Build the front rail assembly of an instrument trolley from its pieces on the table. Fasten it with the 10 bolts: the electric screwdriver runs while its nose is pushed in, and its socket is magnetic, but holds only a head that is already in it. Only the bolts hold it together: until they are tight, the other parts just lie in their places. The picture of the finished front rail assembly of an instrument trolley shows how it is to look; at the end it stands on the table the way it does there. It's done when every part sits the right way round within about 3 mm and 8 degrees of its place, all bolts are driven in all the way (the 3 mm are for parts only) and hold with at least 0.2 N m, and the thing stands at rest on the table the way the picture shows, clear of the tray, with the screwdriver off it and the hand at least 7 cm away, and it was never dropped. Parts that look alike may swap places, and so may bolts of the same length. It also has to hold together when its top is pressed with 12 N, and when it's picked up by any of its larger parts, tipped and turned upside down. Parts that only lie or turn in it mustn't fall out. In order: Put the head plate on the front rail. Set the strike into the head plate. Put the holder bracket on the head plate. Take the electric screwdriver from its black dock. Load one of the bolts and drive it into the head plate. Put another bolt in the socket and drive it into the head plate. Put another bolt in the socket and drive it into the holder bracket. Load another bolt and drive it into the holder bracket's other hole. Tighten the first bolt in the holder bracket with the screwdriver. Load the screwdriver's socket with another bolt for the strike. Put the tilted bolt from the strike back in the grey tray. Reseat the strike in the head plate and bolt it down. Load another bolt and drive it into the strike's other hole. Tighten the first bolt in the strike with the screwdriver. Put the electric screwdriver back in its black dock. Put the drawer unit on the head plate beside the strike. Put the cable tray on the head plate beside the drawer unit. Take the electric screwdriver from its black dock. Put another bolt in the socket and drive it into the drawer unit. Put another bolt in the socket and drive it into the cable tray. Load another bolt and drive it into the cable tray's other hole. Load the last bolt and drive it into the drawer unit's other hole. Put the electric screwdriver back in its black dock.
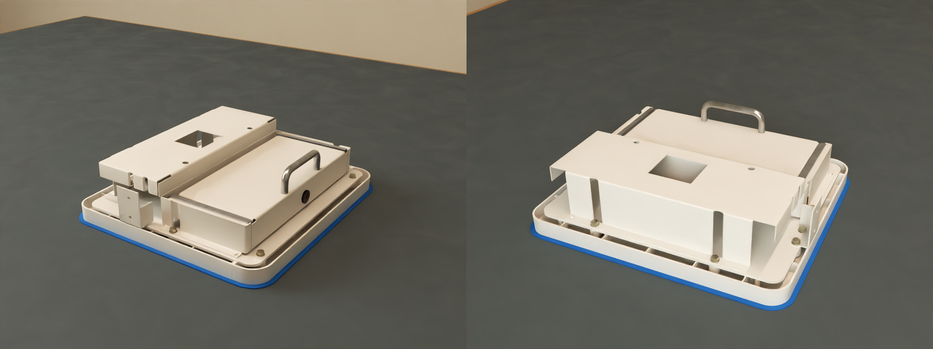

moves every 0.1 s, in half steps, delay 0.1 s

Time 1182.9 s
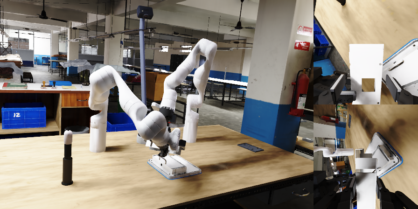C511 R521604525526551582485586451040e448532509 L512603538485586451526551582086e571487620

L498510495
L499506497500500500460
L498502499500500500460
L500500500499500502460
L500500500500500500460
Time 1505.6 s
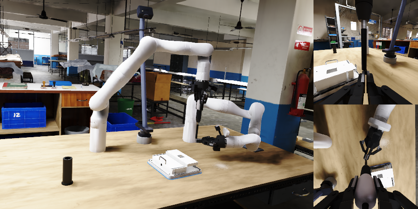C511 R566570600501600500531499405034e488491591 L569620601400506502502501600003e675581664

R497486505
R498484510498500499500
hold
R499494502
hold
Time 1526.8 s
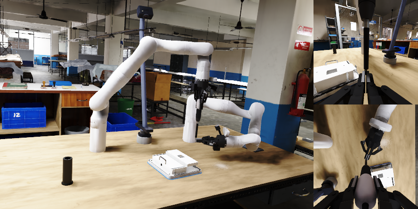C511 R566570602501600499531499405034e488491592 L569619601400505502502501600002e675581664

R500512500
R500516500
R500520500
R500518500
hold
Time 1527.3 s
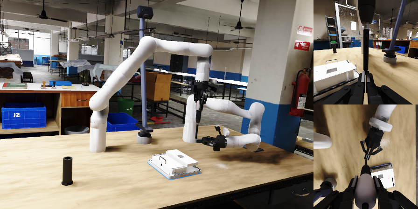C511 R566572602501600499531498405034e487490592 L569620601400506502502501600002e675581664

R500514500
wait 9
L500494500
R498514499 L500492500498500504500
R498512499 L498490499
R498510499
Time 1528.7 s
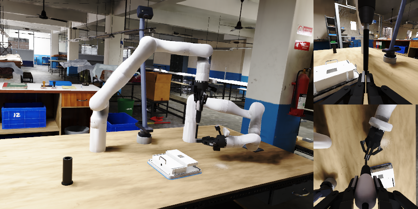C511 R566571602501600499531498405034e487490592 L569620601400506502502501600002e675580664

R500510500
L500496500501500503500
hold
hold
hold
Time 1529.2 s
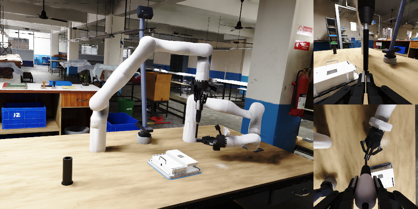C511 R566571602501600499531498405034e487490592 L569619601400505502502501600002e675581664

hold
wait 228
L499496502499500506500
L497496501500500509500
L498498499500500509500
L497498501500500509500
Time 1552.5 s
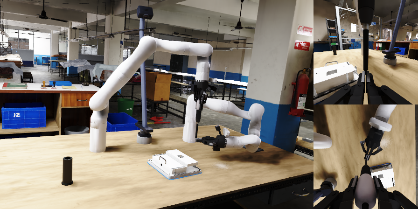C511 R566571602501600498531498405034e487490593 L569619601400502502502501600002e674583664

R499512497 L500498500500500509500
R498512499 L500498500500500509500
L500498500501500507500
L498498499501500507500
hold
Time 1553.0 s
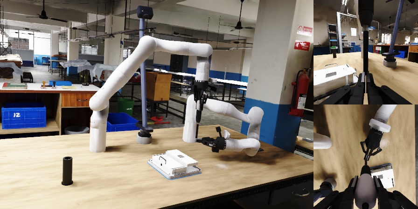C511 R566571602502600499531498405034e487490592 L568619601400496503503501600002e674589664

R498510499 L500496500
R497504501
R497504501
R497502501
R498502499
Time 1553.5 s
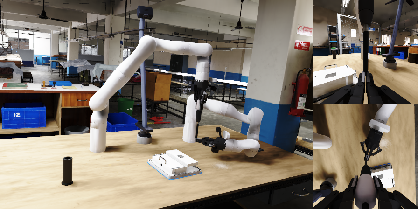C511 R566570602502600499531498405034e487490592 L568619601400494503503501600001e674590664

hold
hold
hold
hold
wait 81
L502498501500500500514
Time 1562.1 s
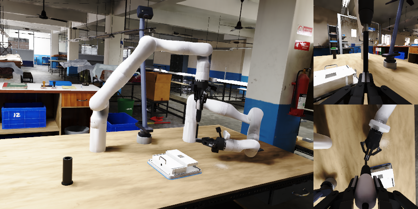C511 R566570601502600499531498405034e487490592 L568619601400494503503501600000e674590664

L502498501500500500503
L503500499
R498496504 L510500498
R500482496 L521504499
R495474487 L536504499504500497500
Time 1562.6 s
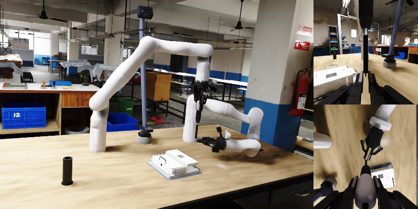C511 R566571601500600499531499405034e488491592 L570619601400494503503501600008e674589664

R491476467 L547504503512500494500
R485492438500500500500 L557502510528500487500
R480510413 L563502517542498482500
R477520405 L558500519548498479500
R476516407502500501500 L550502521548496479500
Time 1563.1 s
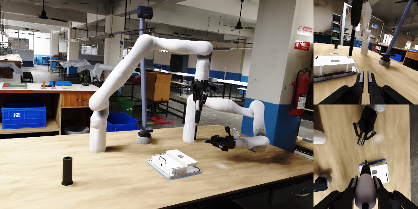C511 R563569589500600499531499405034e484489587 L582619602400502501501482598008e675578667

R476514407 L546500520548494479500
R473520407 L547502522548492479503
R476526415 L547500522546492478503
R482530427499500502500 L547500522545490479503
R490538455 L545500522545488479500
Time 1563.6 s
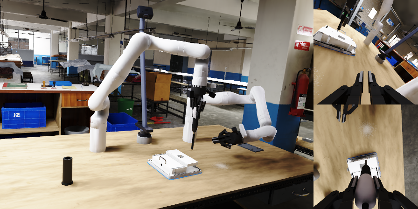C511 R555576563500600500531500405034e479488576 L597620609403524501485439578011e673553669

R497540483 L545502522545486479496
R500522500 L545500522545484479500
R500504500 L547500522545482479500
L546498524543480479504
L546500524542478478500
